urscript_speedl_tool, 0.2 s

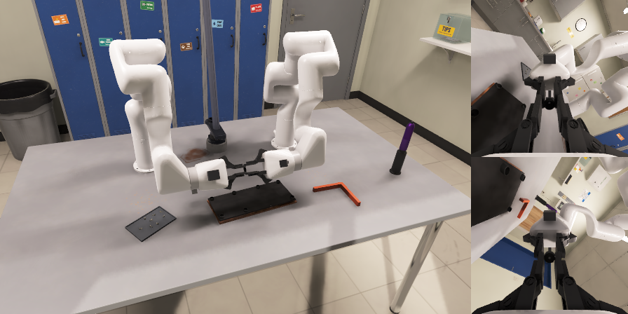R 24 655 944, 95 0 31, -18 -82 54, 16. L 72 654 960, -95 0 -32, -18 -82 54, 24. Camera 816, 1 54 84, 100 -2 0

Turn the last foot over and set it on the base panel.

speedl(in_tool([0.000, 0.000, 0.000, 0.00, 0.00, 0.00]), a=5) # right
rq_move(238) # right
speedl(in_tool([-0.002, 0.002, 0.001, 0.00, 0.00, 0.00]), a=5) # left
rq_move(227) # left
